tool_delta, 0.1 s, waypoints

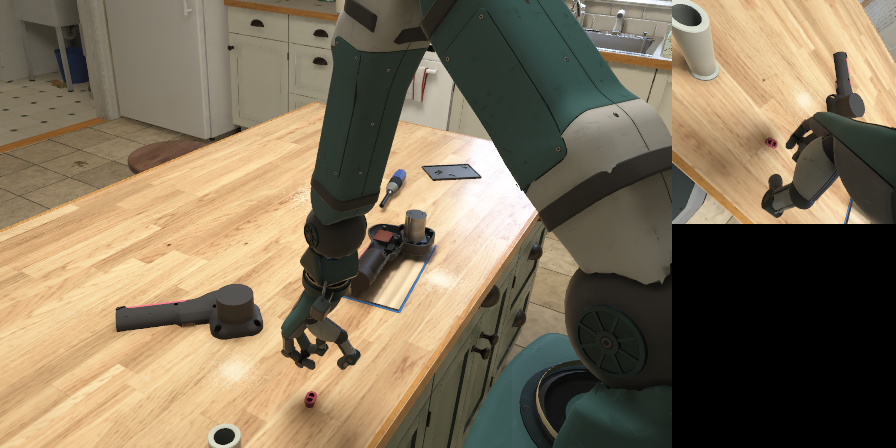R 15 582 639, 46 88 -14, -77 47 43, 28, tips 16 16 108, 16 75 108, 6 44 74. Base. Camera 653, 2 47 88, 100 -4 0

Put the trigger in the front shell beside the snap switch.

R500501509489510522497t500503498i500498500m500500500 B500500499
